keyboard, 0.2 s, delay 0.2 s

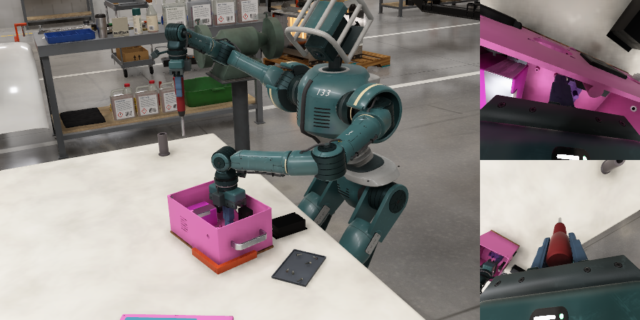R -238 506 1922, -2 100 -1, 5 1 100, 34. L -71 793 1455, 1 100 -1, 70 -1 -71, 0. Base. Camera 833, -2 38 93, 100 5 0

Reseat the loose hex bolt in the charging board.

R> x34 B 0 0 -0.1
